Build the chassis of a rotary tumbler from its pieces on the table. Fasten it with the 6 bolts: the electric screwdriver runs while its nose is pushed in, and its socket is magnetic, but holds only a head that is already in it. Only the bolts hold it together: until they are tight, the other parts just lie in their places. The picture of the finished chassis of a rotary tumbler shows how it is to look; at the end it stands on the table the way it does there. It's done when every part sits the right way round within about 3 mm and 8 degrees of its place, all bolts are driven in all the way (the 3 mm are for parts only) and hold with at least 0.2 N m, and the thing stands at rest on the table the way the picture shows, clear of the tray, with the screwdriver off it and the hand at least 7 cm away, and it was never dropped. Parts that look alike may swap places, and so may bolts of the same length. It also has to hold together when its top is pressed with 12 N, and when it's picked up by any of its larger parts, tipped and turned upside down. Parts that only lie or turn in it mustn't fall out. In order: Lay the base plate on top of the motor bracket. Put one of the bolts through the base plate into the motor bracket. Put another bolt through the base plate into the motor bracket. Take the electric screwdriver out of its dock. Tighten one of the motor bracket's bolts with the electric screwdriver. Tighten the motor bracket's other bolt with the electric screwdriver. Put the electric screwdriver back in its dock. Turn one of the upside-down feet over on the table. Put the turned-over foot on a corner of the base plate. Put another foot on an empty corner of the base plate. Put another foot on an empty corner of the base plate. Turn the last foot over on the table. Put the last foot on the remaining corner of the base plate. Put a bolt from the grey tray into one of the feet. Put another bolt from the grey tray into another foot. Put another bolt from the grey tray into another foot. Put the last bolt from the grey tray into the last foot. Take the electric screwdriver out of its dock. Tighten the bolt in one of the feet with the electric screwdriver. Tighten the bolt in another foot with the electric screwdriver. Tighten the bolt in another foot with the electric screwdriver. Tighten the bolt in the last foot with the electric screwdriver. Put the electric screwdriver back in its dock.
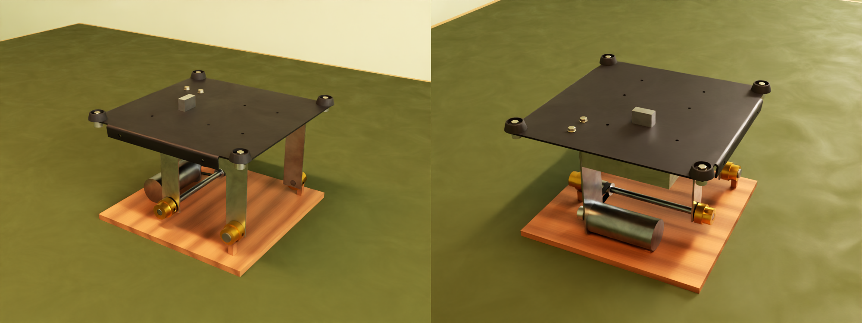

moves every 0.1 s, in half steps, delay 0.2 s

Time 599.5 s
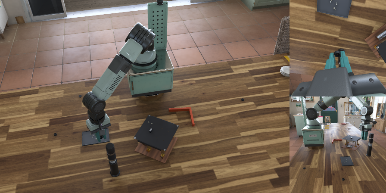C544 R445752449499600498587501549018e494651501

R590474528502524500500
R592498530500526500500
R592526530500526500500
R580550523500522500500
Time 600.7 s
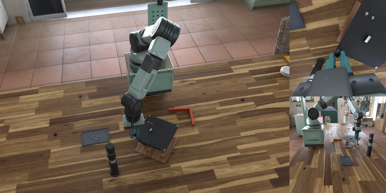C544 R479768460499600500598501518018e516652505

hold
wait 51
R500506498
R502514498
R502516498
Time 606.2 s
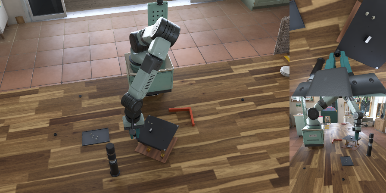C544 R479769460499600500598501518018e516652504

R502514496
R502510496498500498500
R500508498
R500506500500500500500
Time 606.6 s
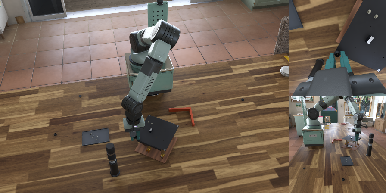C544 R479772459500600499598501518018e516654503

R500506500
R500504500
R500504500
hold
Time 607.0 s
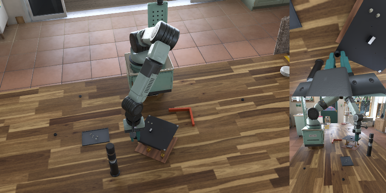C544 R479773459500600499598501518018e516655502

hold
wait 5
R500500500500500500515
R500500500500500500509
hold
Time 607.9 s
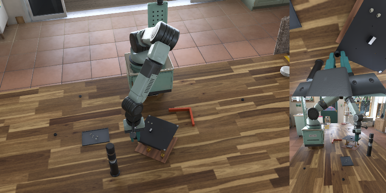C544 R479774459500600499598501518019e515655502

hold
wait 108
R498498500
R494486501
R486472505500500500503
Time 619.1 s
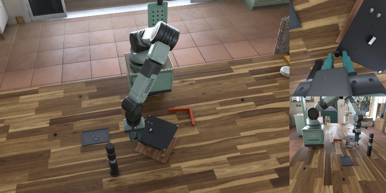C544 R479774459500600499598501518027e515655502

R457476512
R424488520
R405504526
R397514530
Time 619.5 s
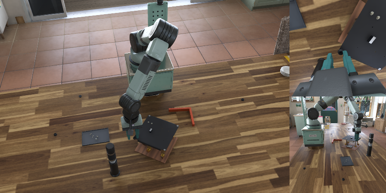C544 R472769461499600499598501518030e510652503

R395520529
R399520530
R397522530e429522482
R399522530
